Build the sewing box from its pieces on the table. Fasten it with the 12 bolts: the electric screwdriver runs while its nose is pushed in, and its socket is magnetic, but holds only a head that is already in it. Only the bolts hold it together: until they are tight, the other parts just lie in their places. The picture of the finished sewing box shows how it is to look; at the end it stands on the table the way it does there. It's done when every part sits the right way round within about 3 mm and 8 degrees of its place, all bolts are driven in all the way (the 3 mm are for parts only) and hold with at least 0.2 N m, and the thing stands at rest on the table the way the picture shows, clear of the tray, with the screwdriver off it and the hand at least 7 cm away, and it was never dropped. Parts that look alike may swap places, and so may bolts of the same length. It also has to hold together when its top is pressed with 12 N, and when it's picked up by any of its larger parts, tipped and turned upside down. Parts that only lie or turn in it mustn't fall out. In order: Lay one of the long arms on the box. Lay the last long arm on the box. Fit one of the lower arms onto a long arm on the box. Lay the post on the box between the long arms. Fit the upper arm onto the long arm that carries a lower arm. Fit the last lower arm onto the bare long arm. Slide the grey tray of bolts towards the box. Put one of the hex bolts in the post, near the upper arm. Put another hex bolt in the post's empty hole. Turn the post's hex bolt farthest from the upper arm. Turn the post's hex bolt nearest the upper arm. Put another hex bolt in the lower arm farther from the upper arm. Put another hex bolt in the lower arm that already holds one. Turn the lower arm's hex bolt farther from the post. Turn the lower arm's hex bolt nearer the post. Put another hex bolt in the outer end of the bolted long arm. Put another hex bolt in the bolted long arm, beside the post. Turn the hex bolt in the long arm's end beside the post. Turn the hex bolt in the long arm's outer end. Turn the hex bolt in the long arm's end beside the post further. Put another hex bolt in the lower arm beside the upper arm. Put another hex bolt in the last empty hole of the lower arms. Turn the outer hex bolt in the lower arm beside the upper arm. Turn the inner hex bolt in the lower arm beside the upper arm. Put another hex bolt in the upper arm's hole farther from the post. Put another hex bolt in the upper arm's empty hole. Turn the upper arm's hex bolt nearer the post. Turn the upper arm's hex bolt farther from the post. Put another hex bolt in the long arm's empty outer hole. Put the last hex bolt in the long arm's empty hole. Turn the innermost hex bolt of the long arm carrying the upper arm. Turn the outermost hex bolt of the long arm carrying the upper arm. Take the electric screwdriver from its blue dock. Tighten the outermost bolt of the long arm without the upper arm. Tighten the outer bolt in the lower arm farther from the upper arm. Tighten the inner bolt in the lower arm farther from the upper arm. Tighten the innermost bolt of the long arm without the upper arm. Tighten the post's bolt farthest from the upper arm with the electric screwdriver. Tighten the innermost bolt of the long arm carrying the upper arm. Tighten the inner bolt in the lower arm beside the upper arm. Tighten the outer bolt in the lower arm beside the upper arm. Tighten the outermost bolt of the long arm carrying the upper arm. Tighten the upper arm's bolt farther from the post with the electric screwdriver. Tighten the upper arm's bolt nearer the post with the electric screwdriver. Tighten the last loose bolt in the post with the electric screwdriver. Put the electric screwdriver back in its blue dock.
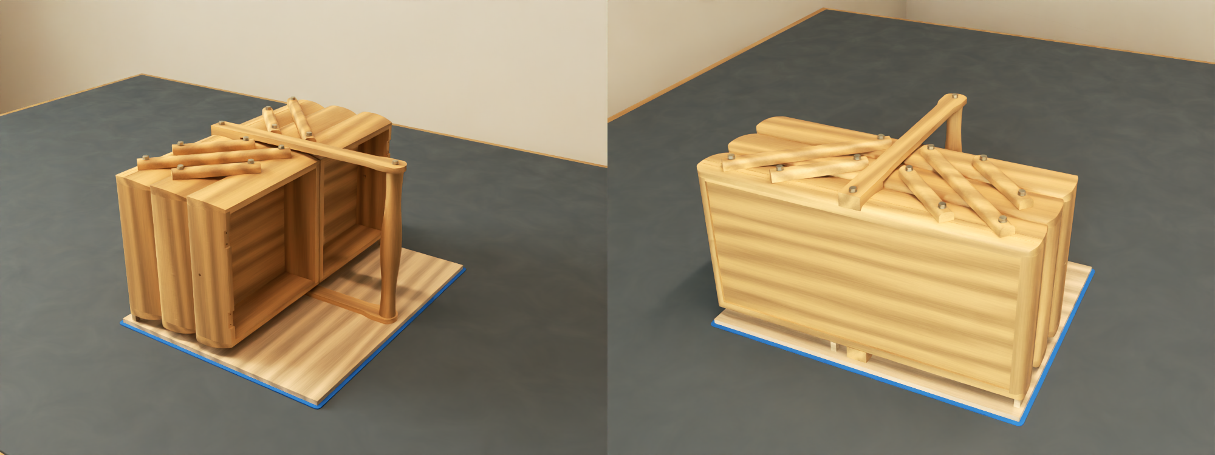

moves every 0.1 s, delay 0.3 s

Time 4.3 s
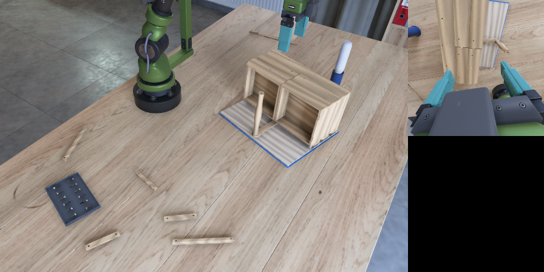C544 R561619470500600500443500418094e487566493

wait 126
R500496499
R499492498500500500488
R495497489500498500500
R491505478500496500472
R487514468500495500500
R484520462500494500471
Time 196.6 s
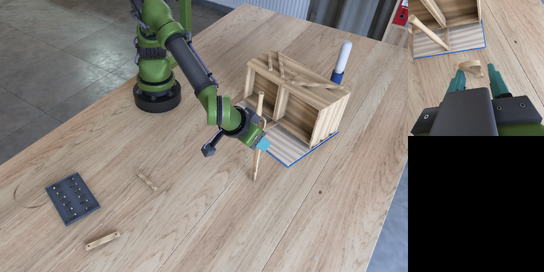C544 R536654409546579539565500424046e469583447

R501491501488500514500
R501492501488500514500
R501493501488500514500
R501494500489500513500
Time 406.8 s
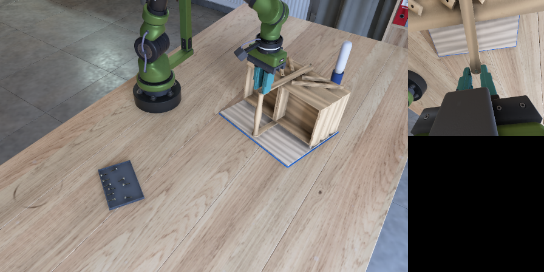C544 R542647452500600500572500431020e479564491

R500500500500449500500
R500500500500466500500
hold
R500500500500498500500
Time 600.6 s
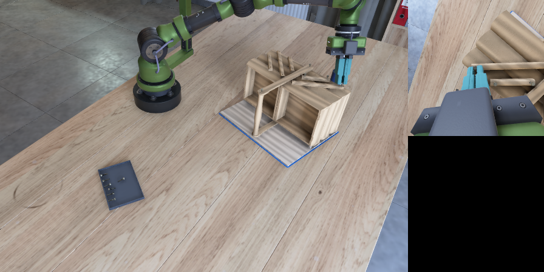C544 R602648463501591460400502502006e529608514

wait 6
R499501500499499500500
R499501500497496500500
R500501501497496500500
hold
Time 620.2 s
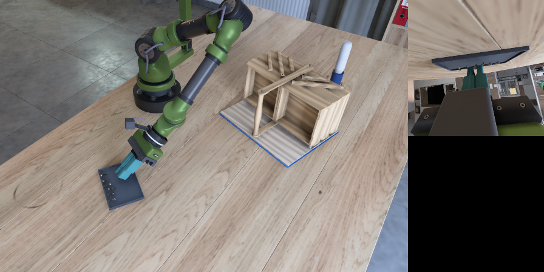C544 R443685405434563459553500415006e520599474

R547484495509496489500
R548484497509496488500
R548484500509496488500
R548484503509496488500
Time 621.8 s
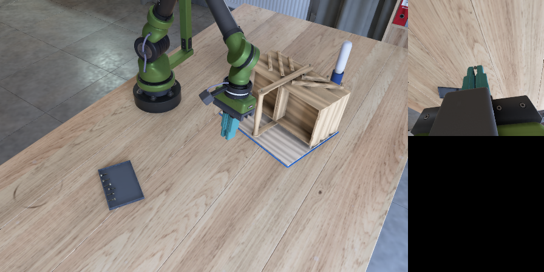C544 R519656416492599493570501428006e487568482

R539482532510497491500
R538483534510496491500
R536484536511496491500
R535486538511497491500e505501505
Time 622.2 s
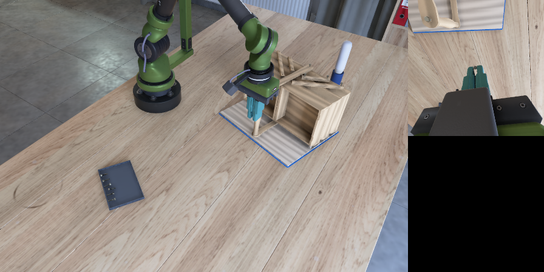C544 R536648427506600508574501432006e488569483

R534489539511497492500
R531493540511497492500
R528495539511497492500
R524497536509497493500
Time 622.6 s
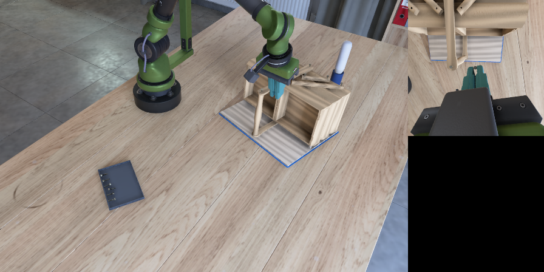C544 R552641443518596523577501436006e489569484

R519500530508498495500
R511504518505499497500
R505508507
R501506502
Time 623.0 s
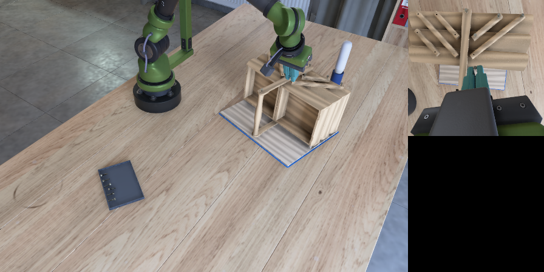C544 R564639459527588538580502440006e490569485

hold
hold
hold
hold
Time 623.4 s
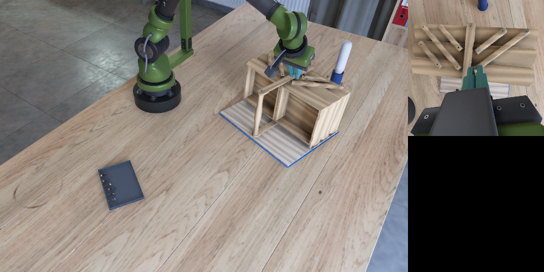C544 R567641464529586543581502441006e492570485

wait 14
R500502500
R500505500
R500507500
R500507500
R500506500
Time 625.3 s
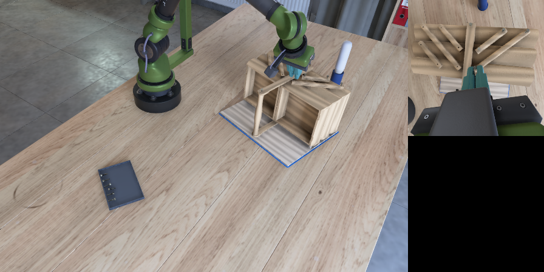C544 R567641464529586542581502441006e491570485

R500505499
R500504499
R500503500
hold
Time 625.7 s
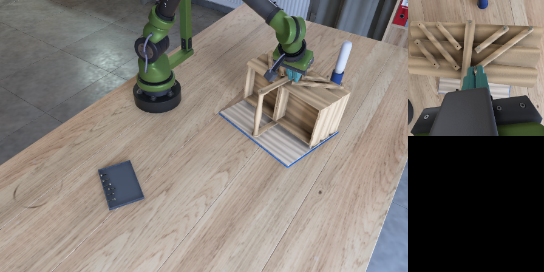C544 R567644464529586542581502441006e492570485

hold
hold
hold
hold
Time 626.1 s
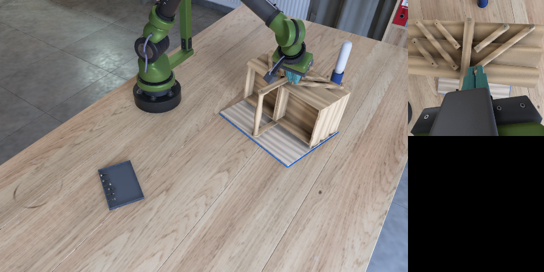C544 R567645464529586542581502441006e493570485

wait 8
R500500499501500499500
R500500499503501497500
R499501499504501497500
R499501500
hold
R500502500
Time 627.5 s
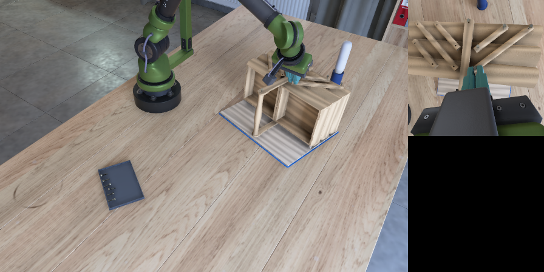C544 R567645464531584544580502441006e492570484

hold
R500502500
hold
hold
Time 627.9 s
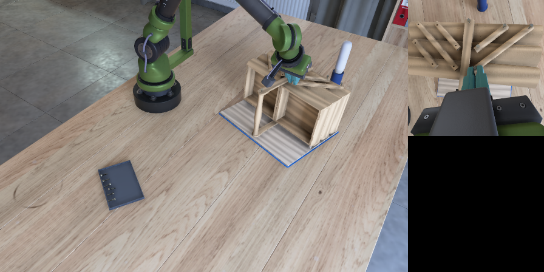C544 R567646464532583546580502441006e492570484

hold
hold
hold
hold
hold
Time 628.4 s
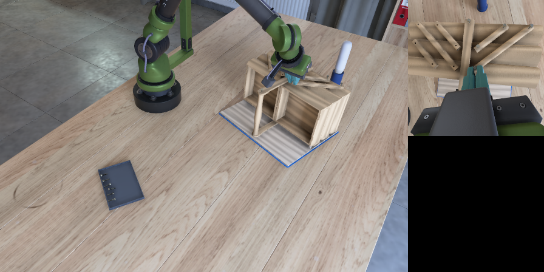C544 R567646464532583546580502441006e492570484

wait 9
R500500500
R500499500
R500498500
hold
hold
hold
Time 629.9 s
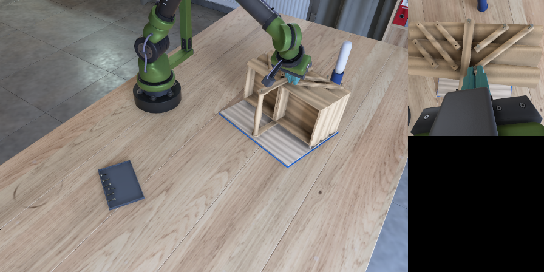C544 R567646464532583545580502440006e492570484

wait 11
R500500500499502500500
R500500500499504501500
R500500500499504501500
R500501500499502501500
hold
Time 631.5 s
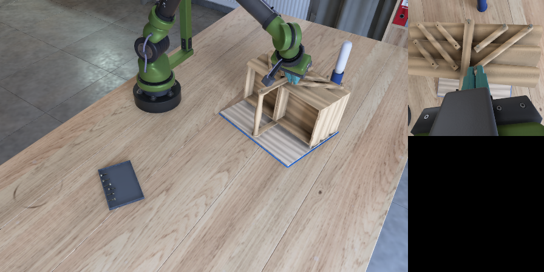C544 R567645464532583545580502440006e492570484

R499502500
R499503500
hold
R500503500
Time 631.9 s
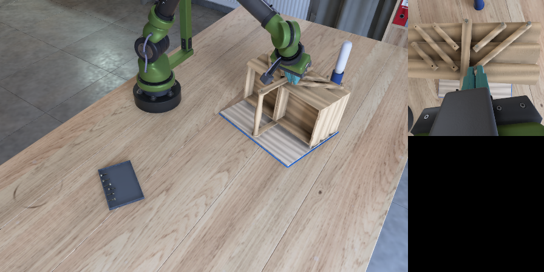C544 R567646464533584542577502437006e491570485

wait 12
R500502500
R500500500
R500498500
R500495500
R501493500
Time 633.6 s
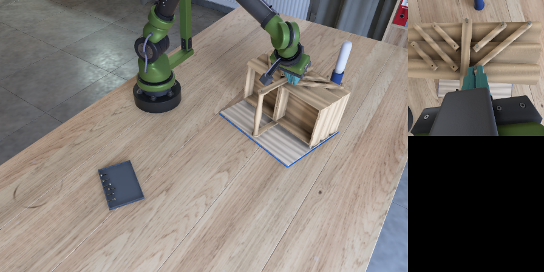C544 R567646464533584543577502437006e491570485

R500492500
R500492500
R500493500
R500495500
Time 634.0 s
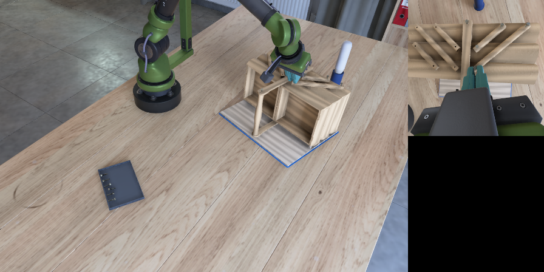C544 R567644464533585542577502437006e491569485

R500497500
R500498500
hold
hold
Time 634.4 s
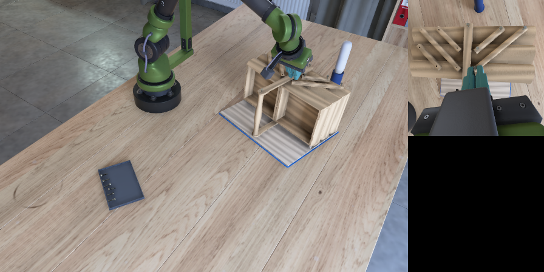C544 R567641464533584542577502437006e490569486

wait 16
R500501500
R500503501
R500506501
R500507501
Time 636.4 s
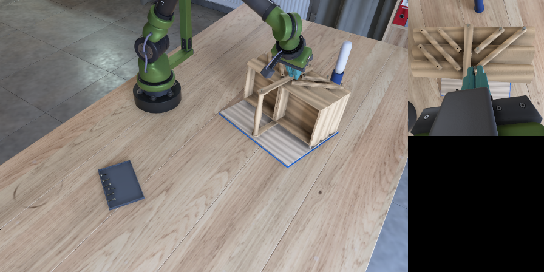C544 R567641464533584542577502437006e490569486

R500507500
R500506500
R500505500
R500503500
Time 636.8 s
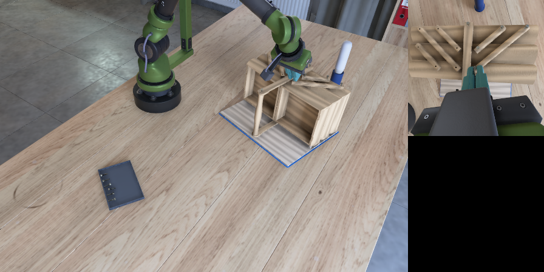C544 R567643464533584542578502437006e490569485

R500502500
hold
hold
hold
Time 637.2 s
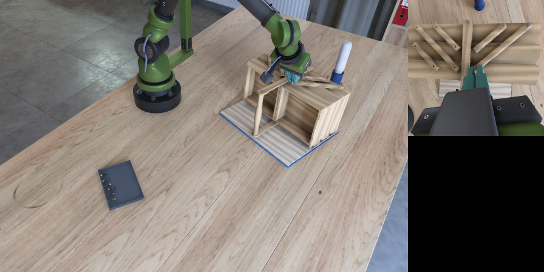C544 R567645464533584542577502437006e491569485

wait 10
R499501500500503500500
R499501500500506500500
R500501500500505500500
R500501500
hold
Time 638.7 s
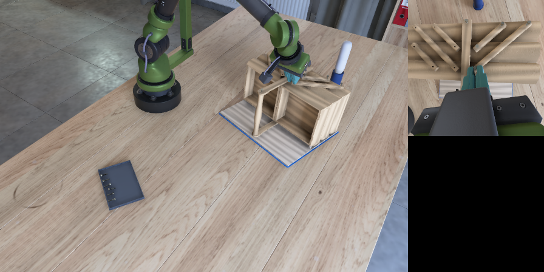C544 R567646464534584541576502435006e491569485

R500501500
R500502500
hold
R500501500
hold
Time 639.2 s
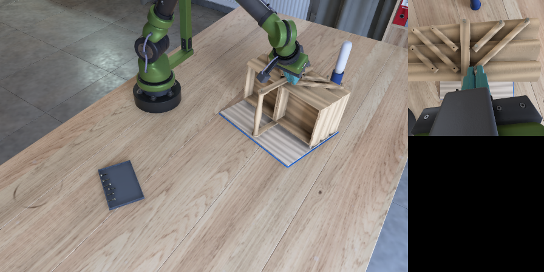C544 R567646464535584540574502432006e490569486

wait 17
R500500500499499501500
R500501499497497502500
R500501499496495504500
R501501500497496503500
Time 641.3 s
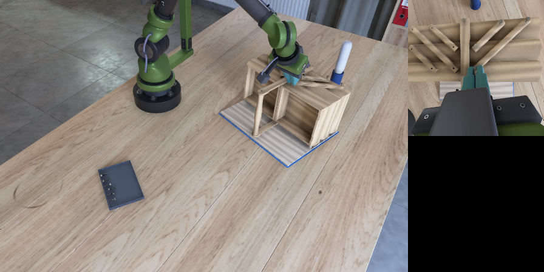C544 R567646464535584540574502432006e490569486

R501501501499498501500
R500502500
hold
R501502500
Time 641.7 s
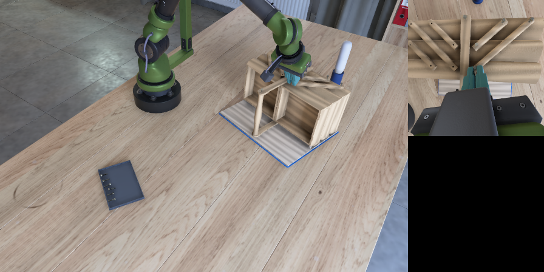C544 R567647464529588538577502436006e491569486

hold
R500501500
R500501500
R500501500
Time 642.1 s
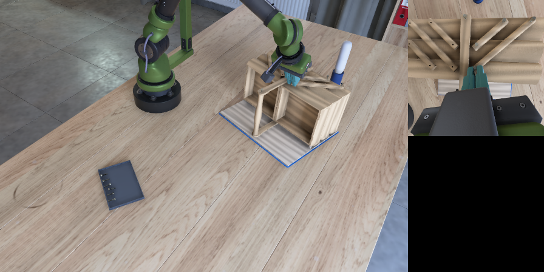C544 R567647464529588538577502437006e492570486

hold
hold
hold
hold
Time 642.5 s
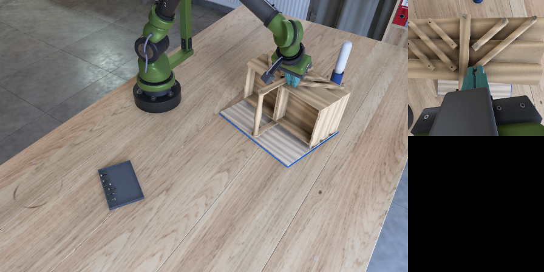C544 R567648464529588538577502437006e492570486

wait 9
R500499500501502499500
R499499500502503498500
hold
R500500500501501500500
Re503501503
R500500500500500500500
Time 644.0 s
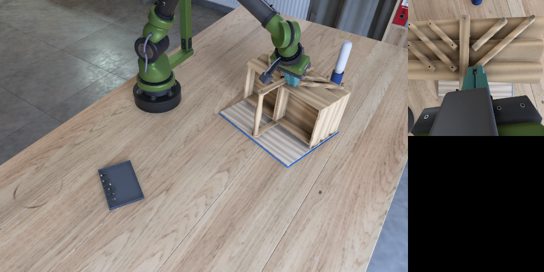C544 R567648464532586539576502435006e491569486

hold
hold
hold
hold
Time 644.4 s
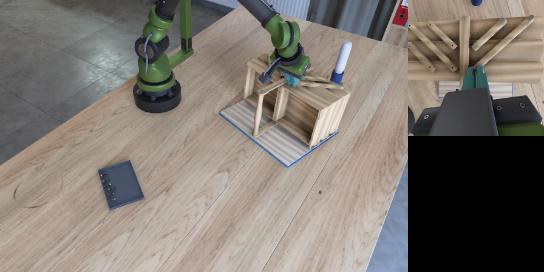C544 R567648464532586539575502434006e492569486

hold
hold
hold
hold
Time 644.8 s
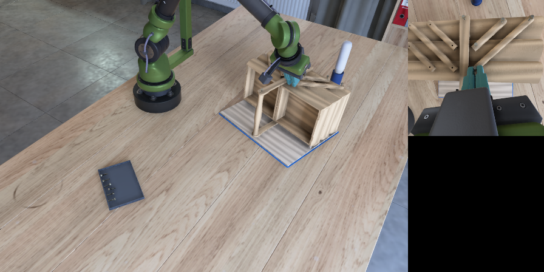C544 R567648464532586539575502434006e492569486

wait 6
R500500500500500500514
hold
R500500500500500500505
hold
hold
hold
hold
R500500500497500503500
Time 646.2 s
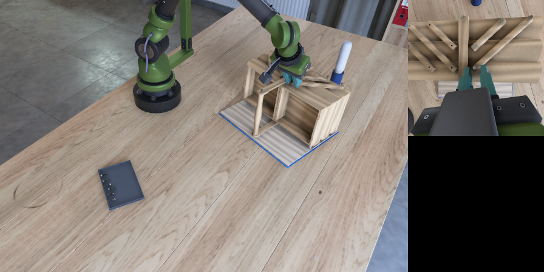C544 R567648464532586539575502434019e492569486

R499499500491500508500
R500498500487500510500
R501498500486500511509
R501499501486500511500
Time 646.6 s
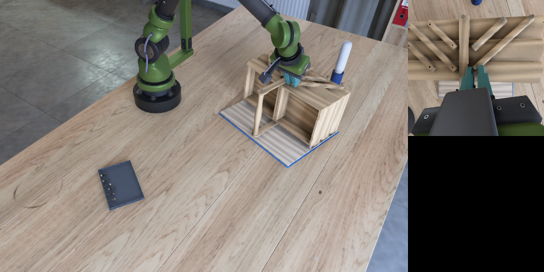C544 R567648464531587538575502434011e492569487

R502500502486500512500
R503500503486500512500
R503499503486500511500
R503499503490500508500
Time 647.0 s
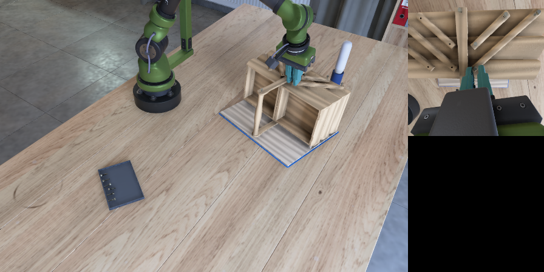C544 R567647464516597520575501434014e494570492

hold
R500500500499500501500
hold
hold
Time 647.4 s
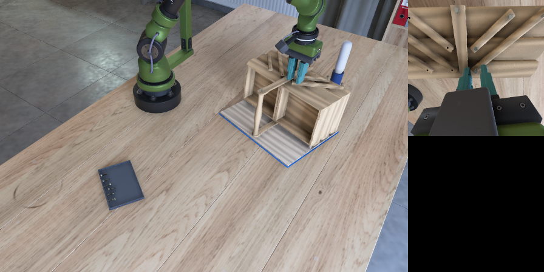C544 R568647465501600501575500434020e499572496

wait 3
R500500500500497500500
R500501500500481500500
R500501500500464500500
R500500500500456500500
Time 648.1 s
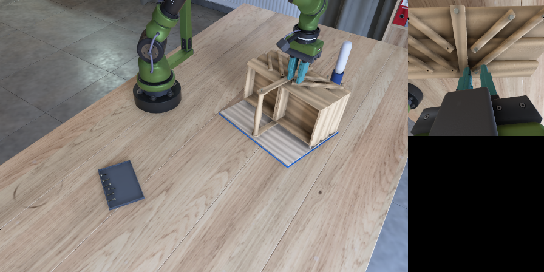C544 R568647465500600500575500434020e499572496

R500499500500455500500
R500499500500455500500
R500500500500458500500
R500500500500473500500
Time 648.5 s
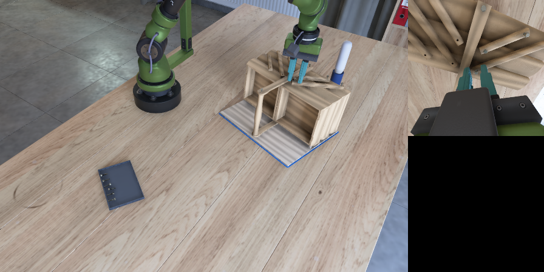C544 R568647466500600500596500472020e498572494

R500500499500490500500e501500502
hold
hold
hold
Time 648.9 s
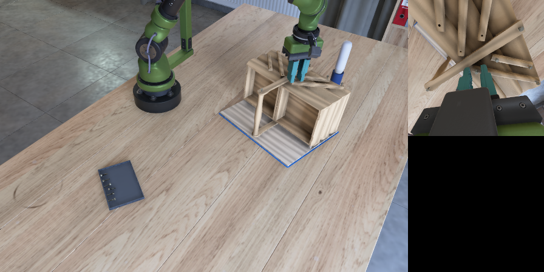C544 R568647466500600500596500527020e497571492

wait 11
R500500500500500500480
R500500501
hold
hold
